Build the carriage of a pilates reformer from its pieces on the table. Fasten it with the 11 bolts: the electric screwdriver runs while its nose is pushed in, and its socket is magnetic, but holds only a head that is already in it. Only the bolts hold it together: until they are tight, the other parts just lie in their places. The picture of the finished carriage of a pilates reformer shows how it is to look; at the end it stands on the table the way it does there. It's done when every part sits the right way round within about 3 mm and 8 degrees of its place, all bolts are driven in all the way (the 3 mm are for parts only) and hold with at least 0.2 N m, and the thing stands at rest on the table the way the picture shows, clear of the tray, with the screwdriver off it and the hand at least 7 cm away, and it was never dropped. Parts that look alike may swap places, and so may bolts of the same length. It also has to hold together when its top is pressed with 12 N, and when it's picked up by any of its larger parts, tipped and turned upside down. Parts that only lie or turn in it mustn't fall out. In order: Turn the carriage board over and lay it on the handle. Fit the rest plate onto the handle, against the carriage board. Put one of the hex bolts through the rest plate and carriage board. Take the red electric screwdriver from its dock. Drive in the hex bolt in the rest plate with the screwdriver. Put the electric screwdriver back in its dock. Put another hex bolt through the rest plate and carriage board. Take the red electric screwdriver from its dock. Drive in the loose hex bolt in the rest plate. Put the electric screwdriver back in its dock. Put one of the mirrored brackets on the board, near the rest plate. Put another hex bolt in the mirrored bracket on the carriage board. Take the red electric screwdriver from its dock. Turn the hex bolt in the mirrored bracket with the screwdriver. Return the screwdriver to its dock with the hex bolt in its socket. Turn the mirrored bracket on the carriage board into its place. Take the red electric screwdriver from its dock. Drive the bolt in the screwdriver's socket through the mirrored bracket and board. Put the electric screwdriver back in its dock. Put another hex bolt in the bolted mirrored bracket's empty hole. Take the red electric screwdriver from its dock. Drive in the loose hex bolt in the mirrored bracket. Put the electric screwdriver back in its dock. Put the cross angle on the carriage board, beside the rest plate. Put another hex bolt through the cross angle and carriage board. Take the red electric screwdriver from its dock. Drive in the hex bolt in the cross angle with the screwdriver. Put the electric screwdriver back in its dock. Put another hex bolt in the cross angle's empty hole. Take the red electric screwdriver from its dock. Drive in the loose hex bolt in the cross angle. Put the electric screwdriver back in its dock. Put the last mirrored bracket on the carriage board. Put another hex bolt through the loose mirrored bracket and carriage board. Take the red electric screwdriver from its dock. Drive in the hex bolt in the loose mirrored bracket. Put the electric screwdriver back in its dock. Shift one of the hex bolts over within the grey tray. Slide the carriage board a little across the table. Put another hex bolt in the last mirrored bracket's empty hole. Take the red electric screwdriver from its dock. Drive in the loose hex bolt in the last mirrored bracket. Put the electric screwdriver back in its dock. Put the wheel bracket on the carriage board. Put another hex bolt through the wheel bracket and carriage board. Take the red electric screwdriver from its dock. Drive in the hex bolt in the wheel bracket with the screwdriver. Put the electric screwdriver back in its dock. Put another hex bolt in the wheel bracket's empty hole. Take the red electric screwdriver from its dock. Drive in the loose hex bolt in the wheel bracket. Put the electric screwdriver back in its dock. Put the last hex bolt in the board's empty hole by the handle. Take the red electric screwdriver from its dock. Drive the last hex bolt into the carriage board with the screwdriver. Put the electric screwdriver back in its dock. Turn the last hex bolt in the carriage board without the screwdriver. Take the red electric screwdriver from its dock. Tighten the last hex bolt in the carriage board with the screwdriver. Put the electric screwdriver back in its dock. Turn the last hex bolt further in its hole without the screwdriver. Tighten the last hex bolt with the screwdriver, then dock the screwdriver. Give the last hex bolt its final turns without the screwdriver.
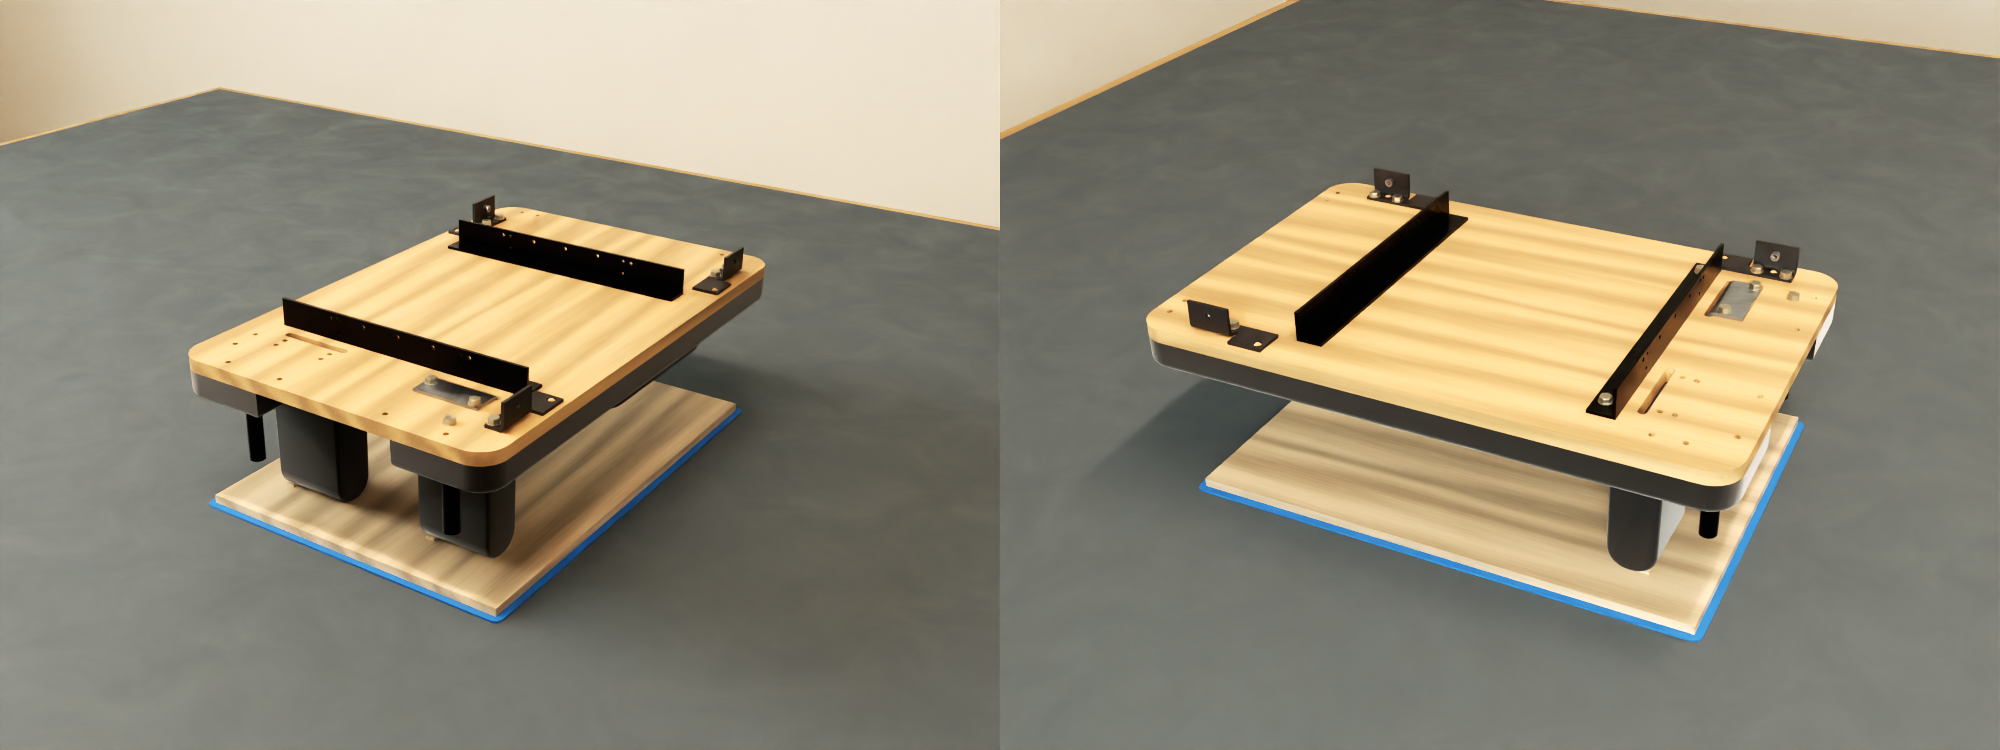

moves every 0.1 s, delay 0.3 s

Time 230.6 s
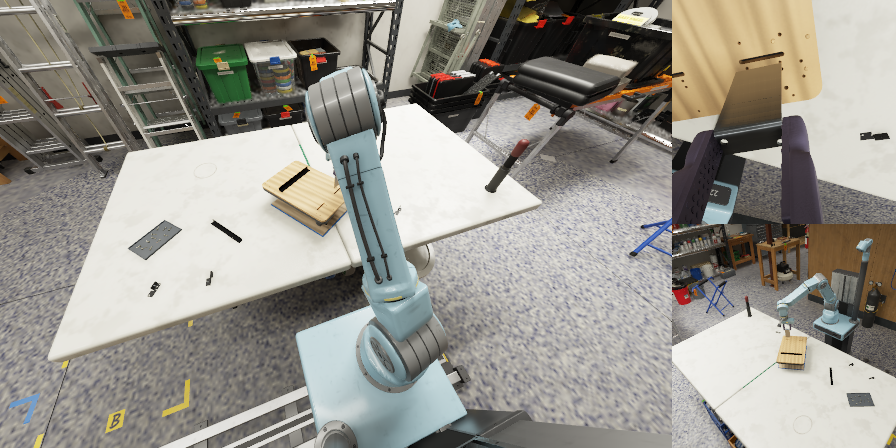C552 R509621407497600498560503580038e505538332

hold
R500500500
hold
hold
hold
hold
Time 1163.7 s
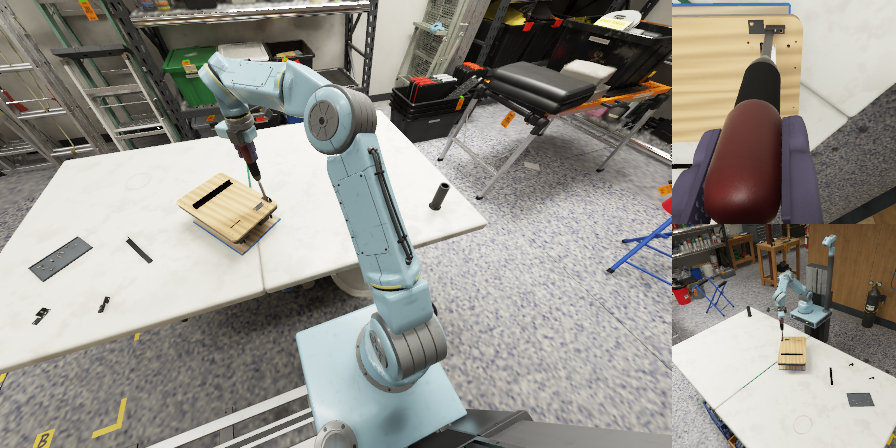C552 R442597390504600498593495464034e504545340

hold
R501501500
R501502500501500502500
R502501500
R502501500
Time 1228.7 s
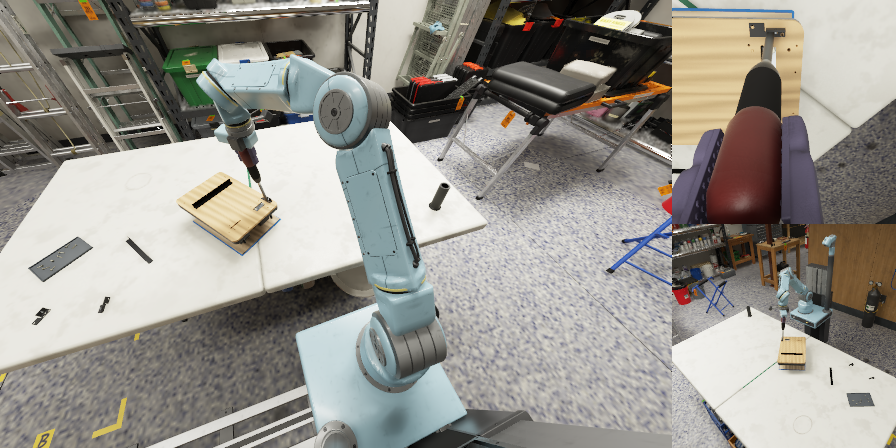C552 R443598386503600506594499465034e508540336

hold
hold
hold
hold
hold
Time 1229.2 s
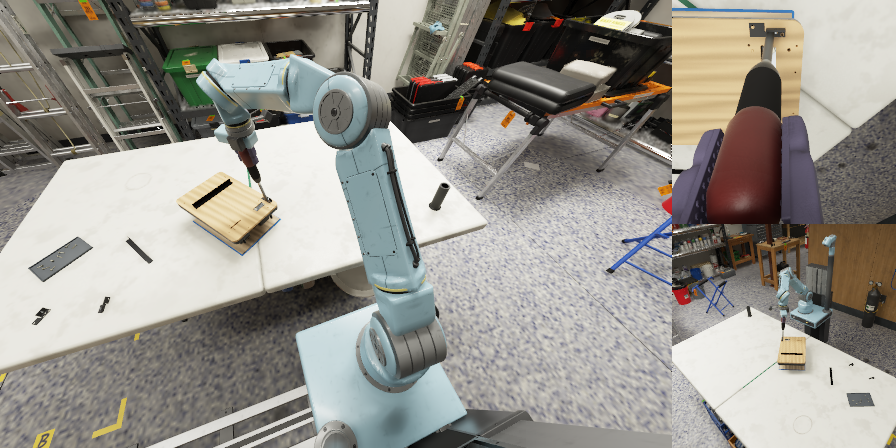C552 R443598386503600507594499465034e508540336

hold
hold
hold
hold
hold
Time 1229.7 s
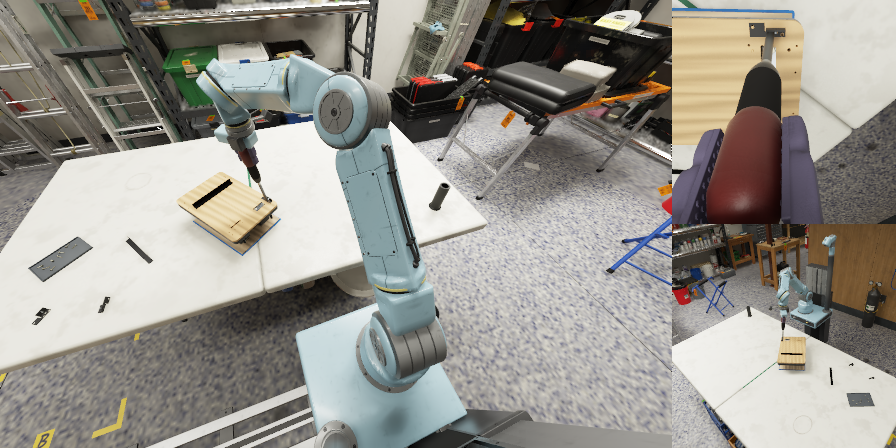C552 R443598386503600507594499465034e508540336

hold
hold
hold
hold
R500501499
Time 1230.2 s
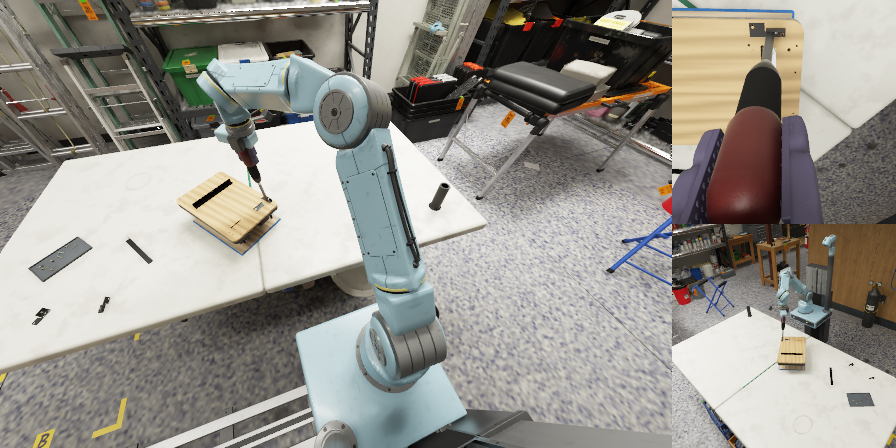C552 R443598386503600507594499465034e508540336

hold
hold
hold
hold
hold
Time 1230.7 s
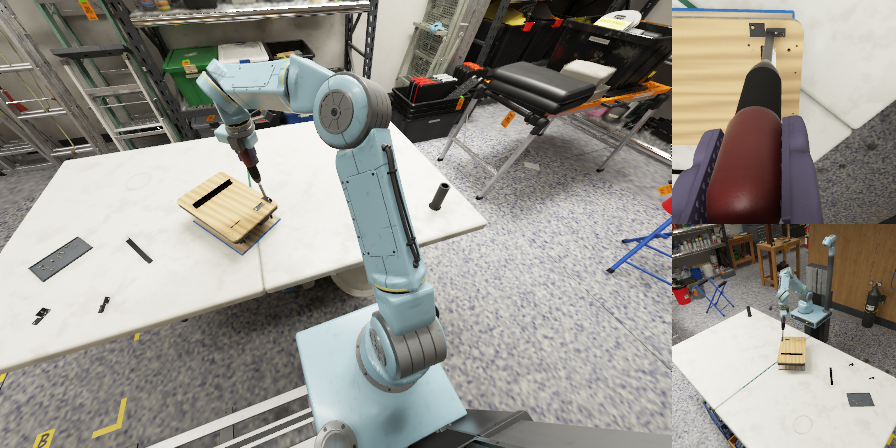C552 R443598386503600507594500465034e508540336

hold
hold
hold
hold
hold
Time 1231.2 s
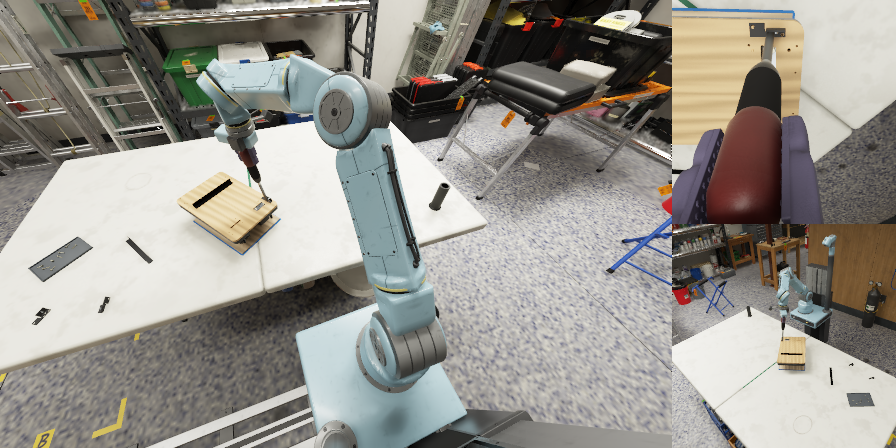C552 R443598386503600507594500465034e508540336

hold
hold
hold
hold
hold
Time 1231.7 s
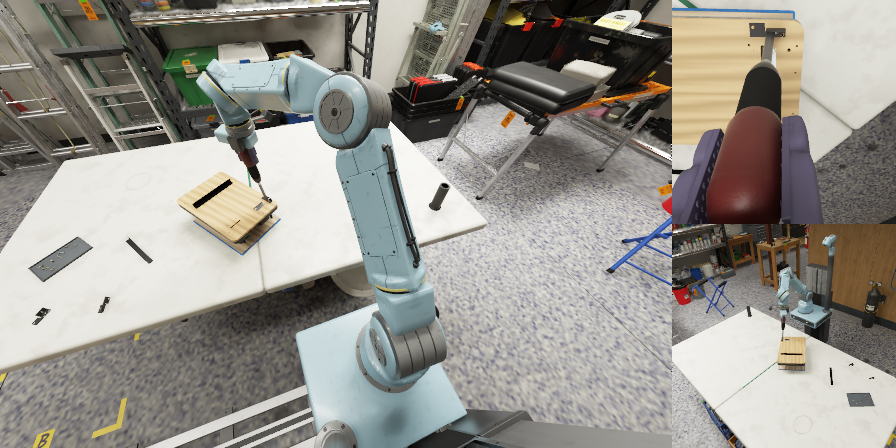C552 R443598386503600507594500465034e508540336

hold
R500500499499500501500
hold
hold
hold
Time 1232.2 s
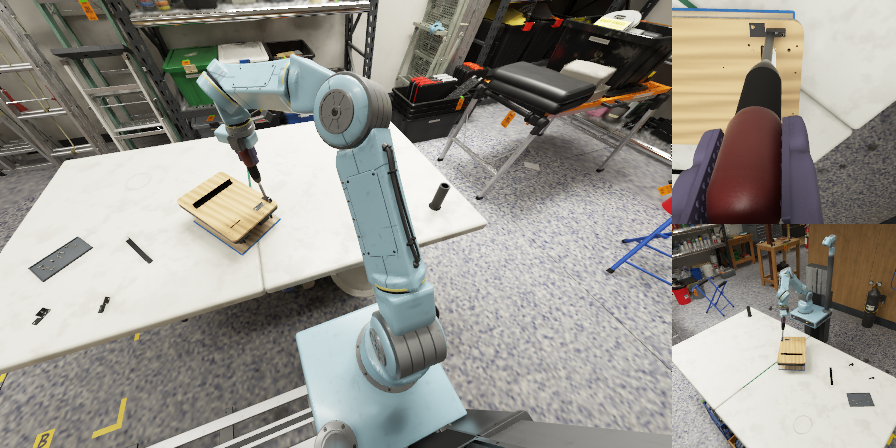C552 R443598386503600507594500465034e509540336

hold
hold
hold
hold
hold
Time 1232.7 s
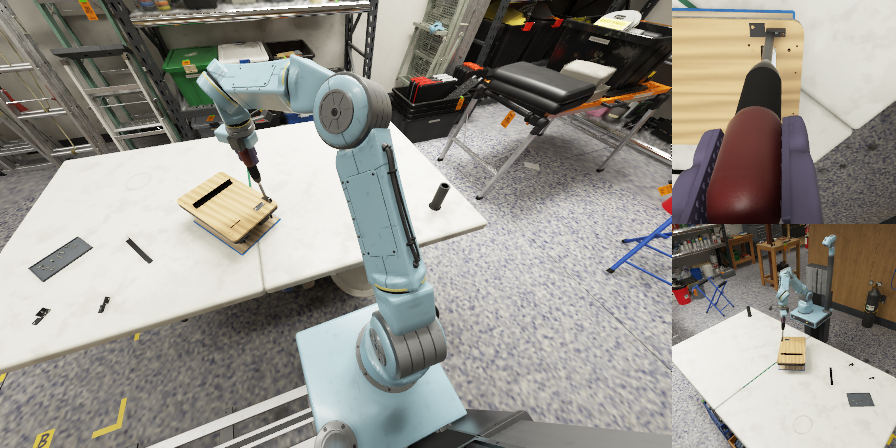C552 R443598386503600507594500465034e508540336

hold
hold
hold
hold
hold
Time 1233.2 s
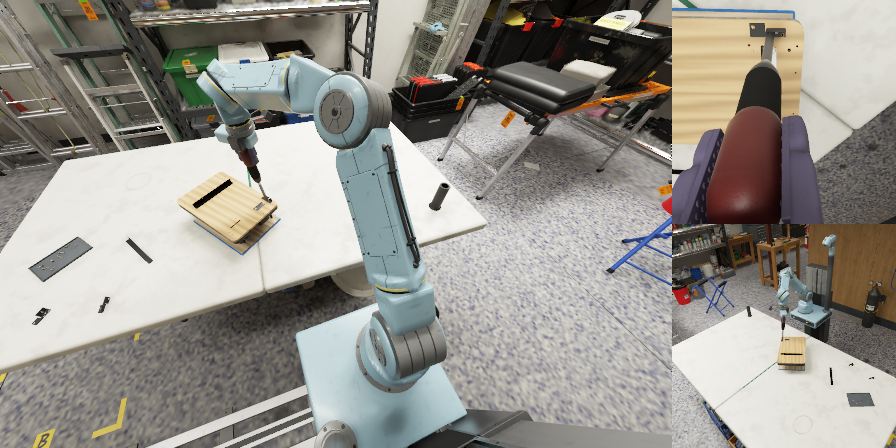C552 R443598386503600507594500465034e509540336

hold
hold
hold
hold
hold
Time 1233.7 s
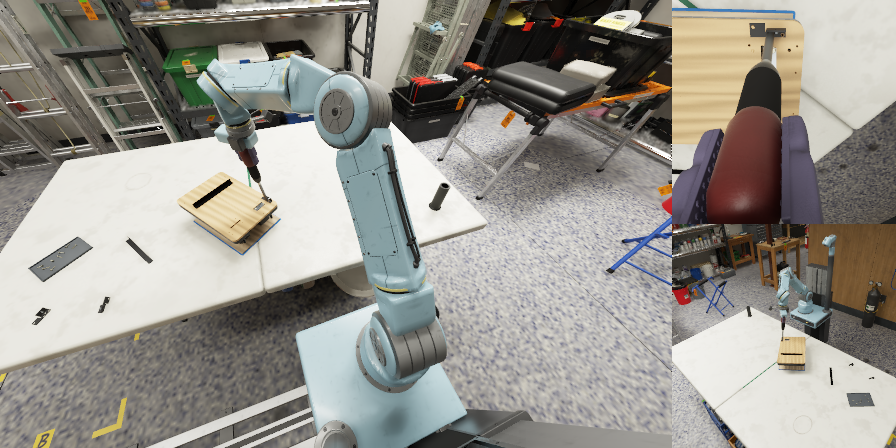C552 R443598386503600507594500465034e509540336

hold
hold
hold
hold
hold
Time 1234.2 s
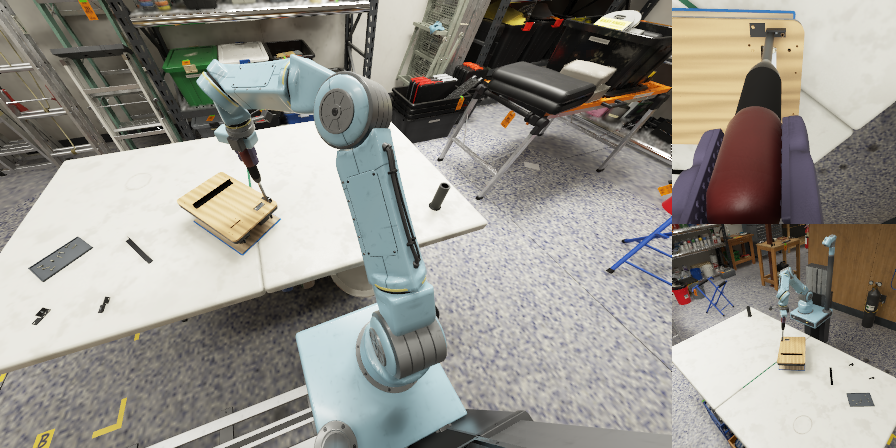C552 R443598386503600507594500465034e509540336

hold
hold
hold
hold
hold
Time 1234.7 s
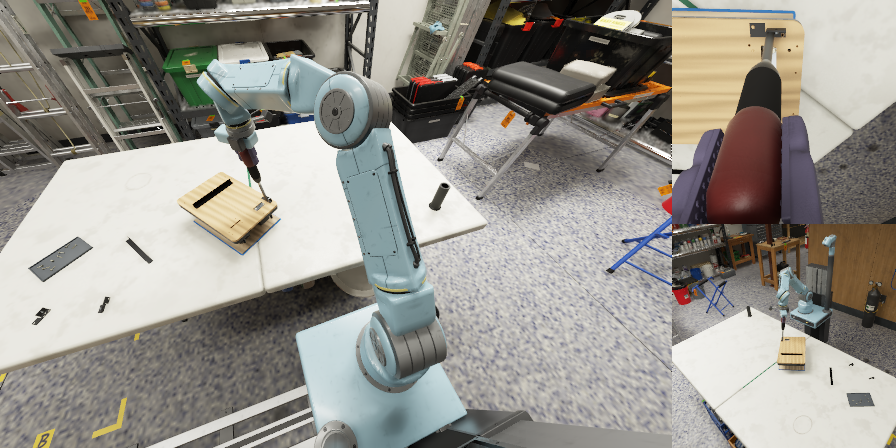C552 R443598386503600507594500465034e509540336

R499500499
R497500500498500500500
R496500501498500499500
R496500501498500499500
R497500501497500500500
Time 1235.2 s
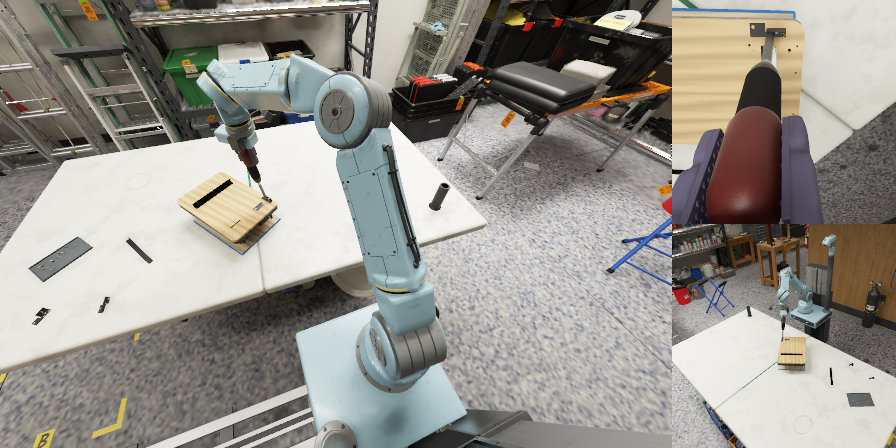C552 R443598386503600507594500465034e509540336

R497500501497500500500
R497500502497500500500
R496499502497500500500
R497499502
hold
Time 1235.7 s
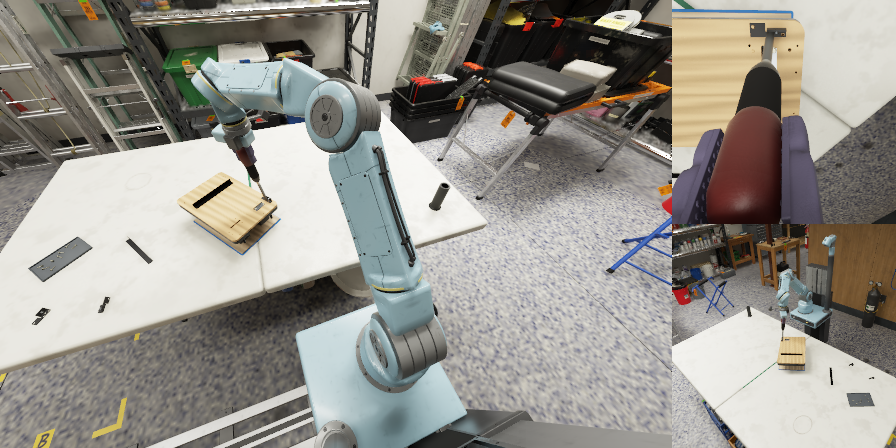C552 R442598387506600505594496465034e505542338

hold
hold
hold
hold
hold
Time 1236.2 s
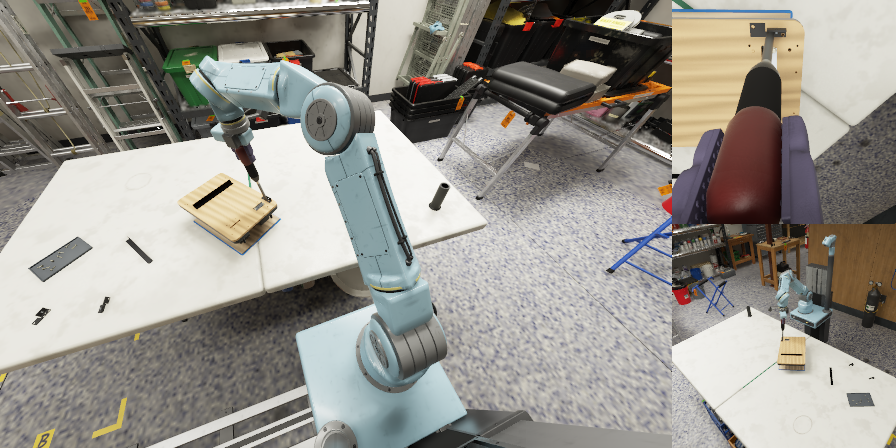C552 R441598388508600504593494465034e503544338

hold
hold
hold
hold
hold
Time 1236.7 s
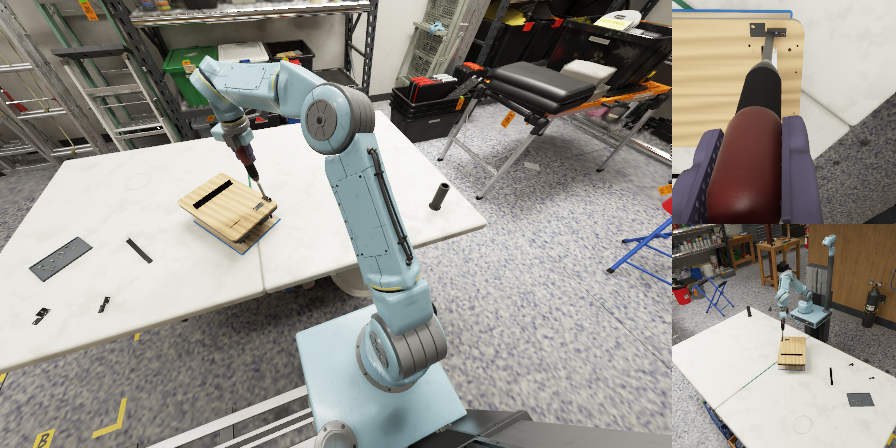C552 R441598388508600504593494465034e503544338

hold
hold
hold
hold
hold
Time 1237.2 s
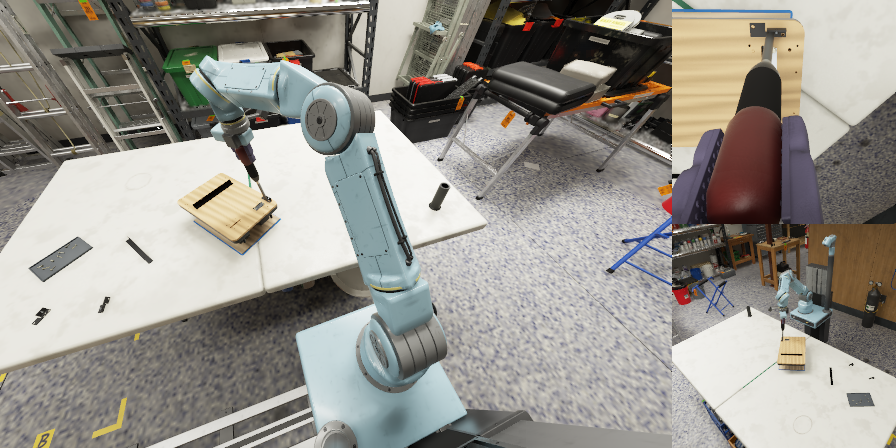C552 R441598388507600504593494465034e503544338

hold
hold
hold
hold
hold
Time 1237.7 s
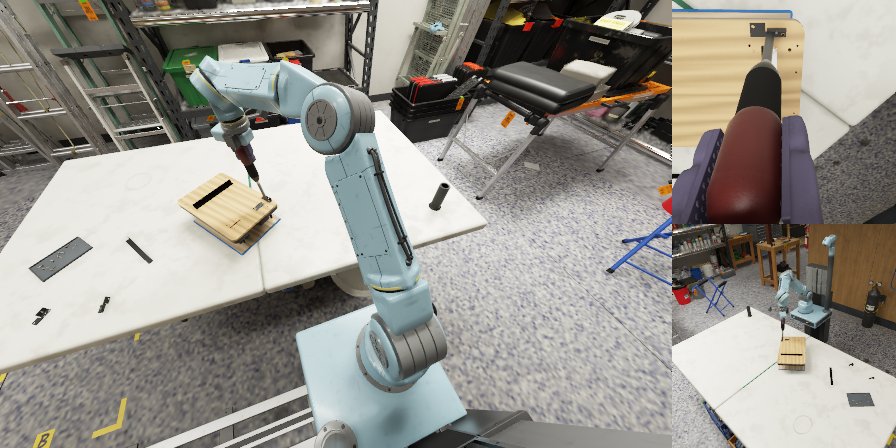C552 R441598388507600504593494465034e503544338

hold
hold
hold
hold
hold
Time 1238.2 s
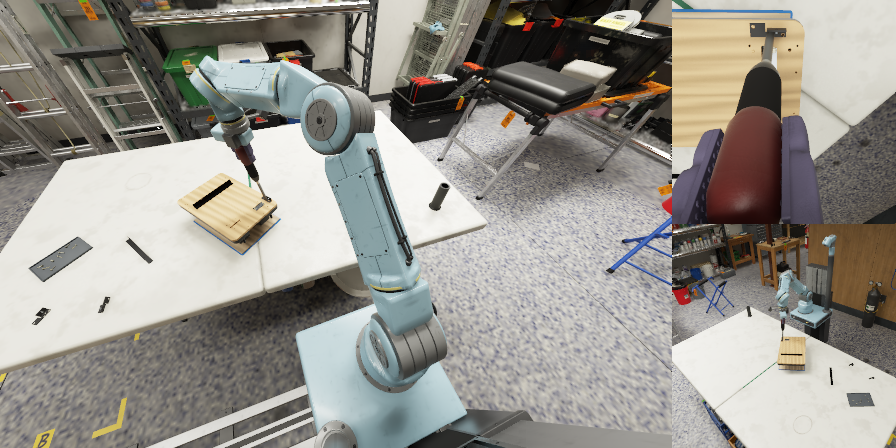C552 R441598388508600504593494465034e503544338

hold
hold
hold
hold
hold
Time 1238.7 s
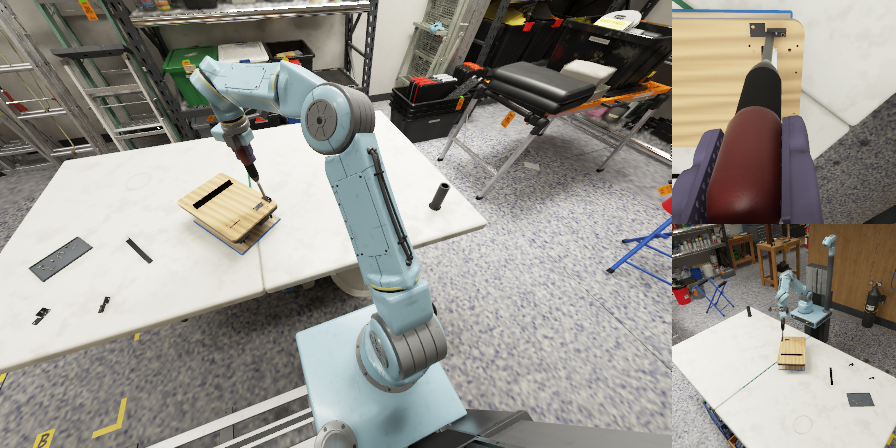C552 R441598388507600504593494465034e503544338

hold
hold
hold
hold
hold
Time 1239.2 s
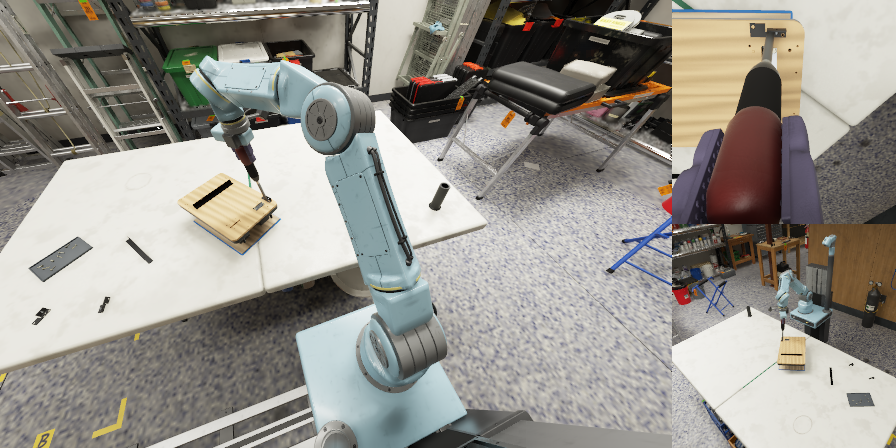C552 R441598388507600504593494465034e503544338

R498500499498500500500
R497501499499500500500
R496501498499500500500
R497501499499500500500
hold
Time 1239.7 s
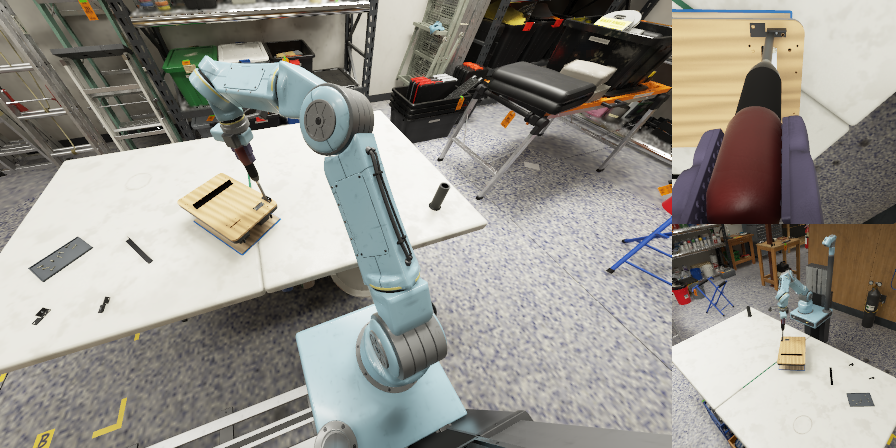C552 R441598388508600504593494465034e502544338

hold
hold
hold
hold
hold
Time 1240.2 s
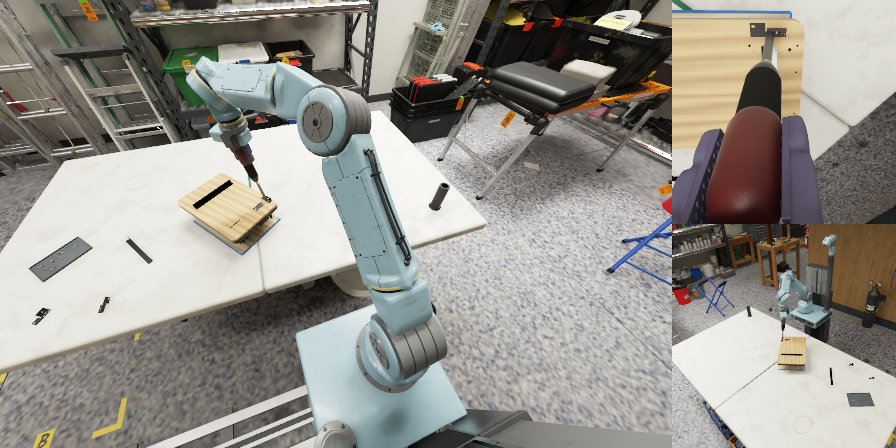C552 R440598388509600504593493465034e501544338

hold
hold
hold
hold
R497502499499499500500
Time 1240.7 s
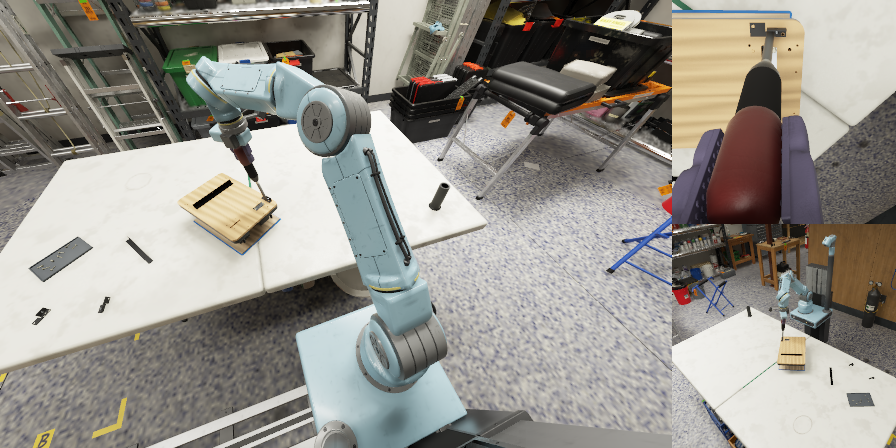C552 R440598388509599504593493465034e501544338

R496502499499499499500
R496503498499500499500
R496503498
R496503498500500499500
hold
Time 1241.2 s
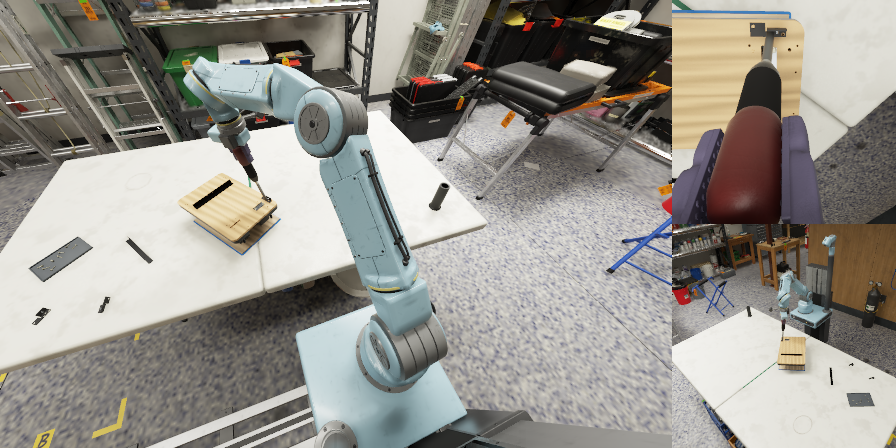C552 R439598388511599504593491465034e500545338

hold
hold
R498502499499499500500
hold
hold
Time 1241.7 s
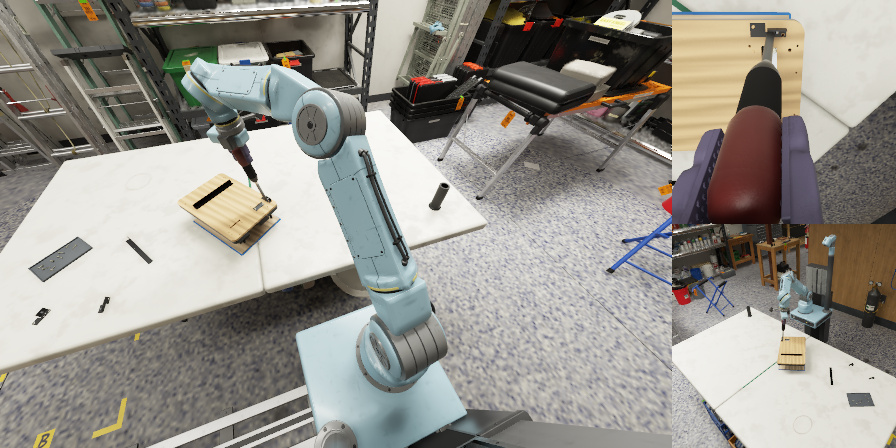C552 R439598388512599505593491465034e499545338

hold
hold
hold
hold
hold
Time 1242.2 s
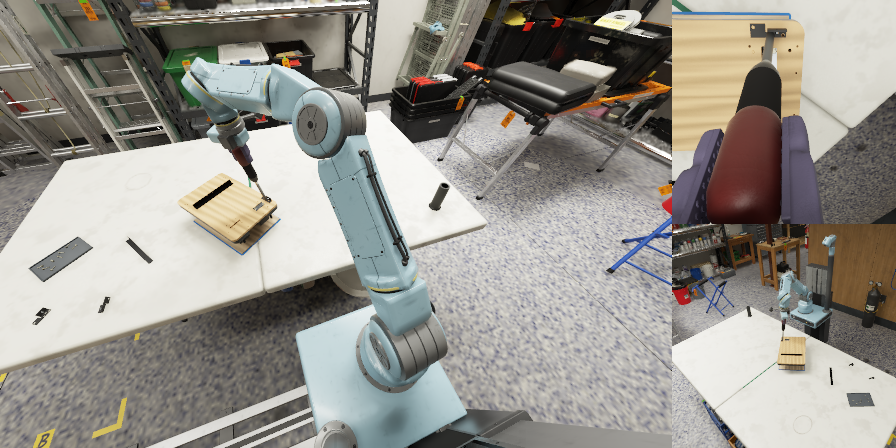C552 R439598388512599505593491465034e499545338

hold
R497504499
R497503499
hold
hold
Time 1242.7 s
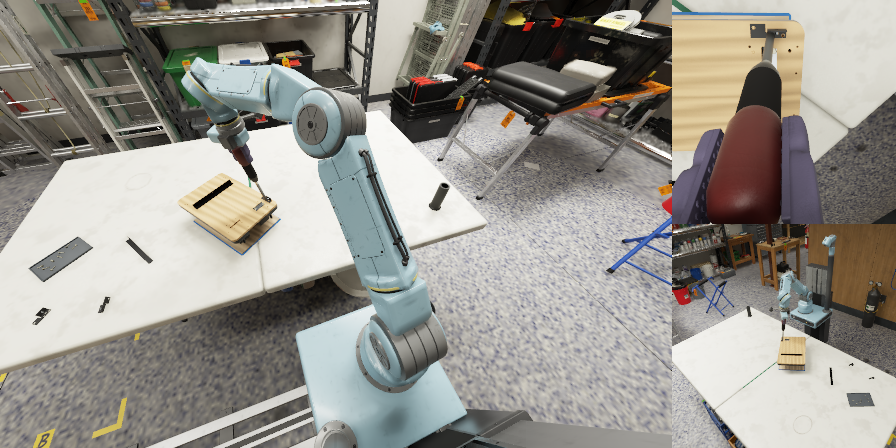C552 R439598388512599505593491465034e499545338

hold
hold
hold
hold
hold
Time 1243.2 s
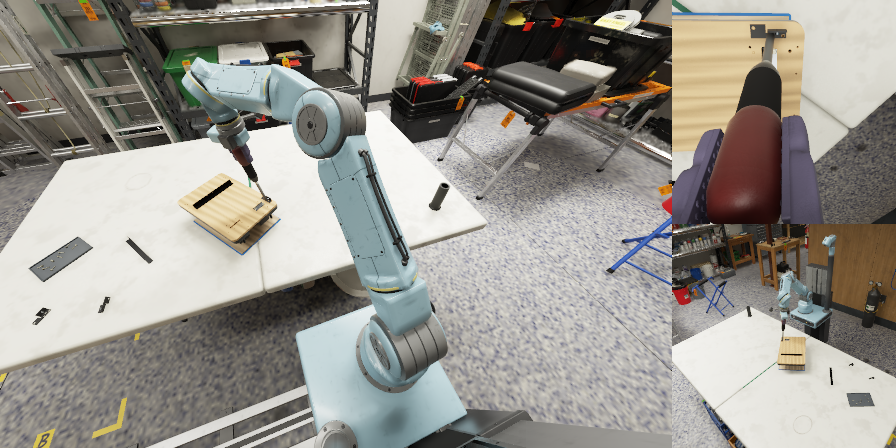C552 R439598388512599505593491465034e499545338

hold
R497503498
hold
hold
hold
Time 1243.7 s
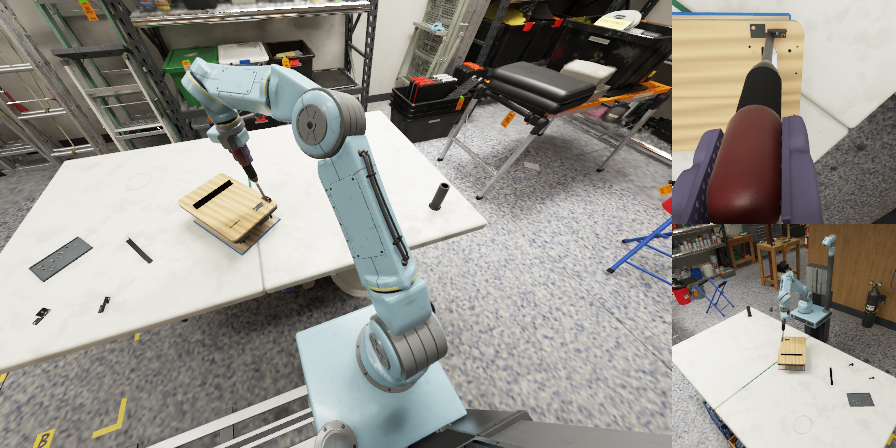C552 R439598388512599505593491465034e499545338

hold
hold
hold
hold
hold
